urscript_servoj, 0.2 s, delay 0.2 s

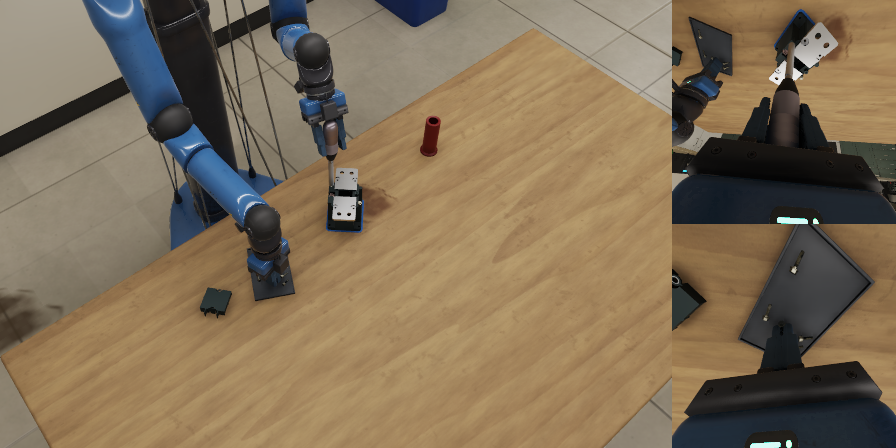R joints -4 14 71 0 -84 -12, 521 -188 16, 2 0 -100, -27 96 0, 3. L joints -26 -4 129 -5 -97 9, 442 61 236, 45 -13 -88, 26 96 -1, 39. Torso joints 742. Base. Camera 1242 -577 1359, -45 37 -81, 64 77 -1
servoj([-0.0628, 0.2497, 1.2327, 0.0012, -1.4674, -0.2118]) # right
rq_move(247) # right
servoj([-0.4467, -0.0770, 2.2564, -0.0795, -1.6962, 0.1561]) # left
rq_move(150) # left
set_torso([0.742])
set_base([0.000, 0.000, 0.0000])

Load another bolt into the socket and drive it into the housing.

servoj([-0.0628, 0.2513, 1.2308, 0.0012, -1.4677, -0.2119]) # right
rq_move(255) # right
servoj([-0.4458, -0.0812, 2.2401, -0.0776, -1.6819, 0.1572]) # left
rq_move(252) # left
set_base([0.000, 0.000, -0.0001])
